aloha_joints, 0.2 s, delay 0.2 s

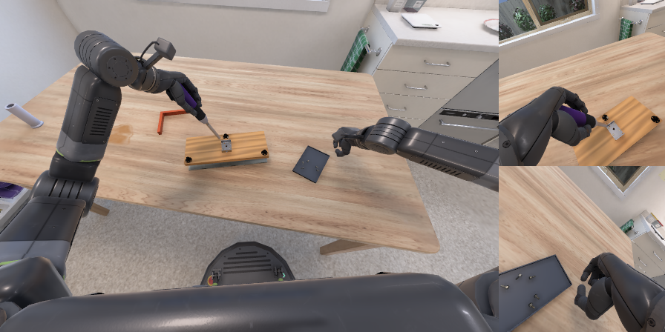R joints 77 75 -89 116 44 -55 63, 471 -352 57, 0 0 -100, 99 -12 0, 1, tips 17 36 106, 18 59 108, 7 44 74, -10 40 66, -21 39 60. L joints 59 32 -30 106 55 -92 45, 534 132 223, -7 -36 -93, -99 11 3, 22, tips 15 -27 124, 23 -63 124, 6 -67 124, -10 -42 57, -22 -42 51. Torso joints 242. Base. Head -3 53. Camera 108 -5 556, 53 -3 -85, -6 -100 0
[1.029, 0.558, -0.517, 1.856, 0.959, -1.603, 0.791, 0.23, 0.015, -0.027, 0.124, 0.023, -0.063, 0.124, 0.006, -0.067, 0.124, -0.010, -0.042, 0.057, -0.022, -0.042, 0.051, 1.336, 1.314, -1.562, 2.020, 0.775, -0.963, 1.106, 0.01, 0.017, 0.036, 0.106, 0.018, 0.059, 0.108, 0.007, 0.044, 0.074, -0.010, 0.040, 0.066, -0.021, 0.039, 0.060, 0.242, 0.000, 0.000, 0.000, -0.059, 0.922]

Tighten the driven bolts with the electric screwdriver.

[1.031, 0.558, -0.516, 1.855, 0.960, -1.604, 0.791, 0.08, 0.015, -0.049, 0.117, 0.022, -0.056, 0.122, 0.006, -0.057, 0.121, -0.010, -0.043, 0.056, -0.022, -0.042, 0.051, 1.336, 1.314, -1.562, 2.020, 0.775, -0.963, 1.106, 0.01, 0.017, 0.035, 0.106, 0.018, 0.059, 0.108, 0.006, 0.044, 0.074, -0.010, 0.040, 0.066, -0.021, 0.039, 0.060, 0.242, 0.000, 0.000, 0.000, -0.059, 0.922]
